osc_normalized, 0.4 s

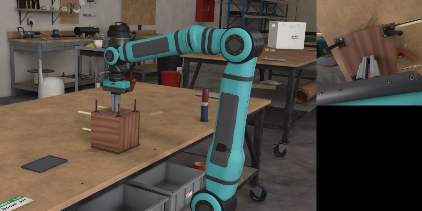R 540 -27 167, 1 0 -100, 100 -1 1, 7. Base. Camera -501 1337 555, 51 -83 -21, -85 -53 3

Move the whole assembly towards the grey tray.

[-0.001, -0.001, 0.010, -0.003, 0.009, 0.000, 0.53, 0.000, 0.000, 0.000]
